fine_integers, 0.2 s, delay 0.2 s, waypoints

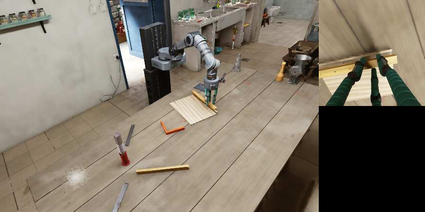R 648 -143 833, 0 1 -100, 97 23 0, 37. Base. Camera 1298 -1133 1657, -64 50 -58, 67 73 -10
64772,-14349,83314,-19414,-24590,-45,3739,0,0,0

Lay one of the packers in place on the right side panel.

64852,-14459,81466,-19465,-24678,-17,2828,0,-1,0
